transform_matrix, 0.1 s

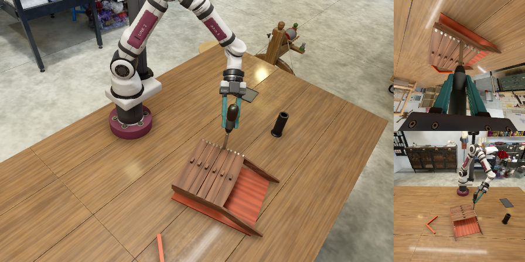R 385 108 201, 45 -54 -71, 77 64 0, 29. Camera 682 -484 829, -41 56 -72, 75 65 8
matrix: -0.456 0.765 0.455 0.385 0.539 0.644 -0.543 0.108 -0.708 -0.002 -0.706 0.201; gripper: 0.029

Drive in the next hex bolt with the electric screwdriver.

matrix: -0.458 0.766 0.452 0.384 0.542 0.643 -0.540 0.108 -0.705 -0.002 -0.710 0.197; gripper: 0.000
